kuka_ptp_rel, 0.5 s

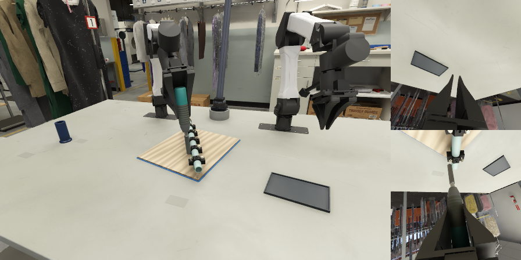R joints 37 22 75 33 86 0, 476 28 188, 57 51 -64, -64 77 4, 31. L joints -22 -14 116 53 88 -4, 313 402 127, 40 13 -91, -31 95 0, 12. Camera 971 268 381, -84 -35 -41, -37 93 -4

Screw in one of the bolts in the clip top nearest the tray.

R: PTP_REL {A1 1.72, A2 7.05, A3 -13.28, A4 10.57, A5 2.89, A6 -1.02}
R: GRIP(20.7)
L: GRIP(12.5)
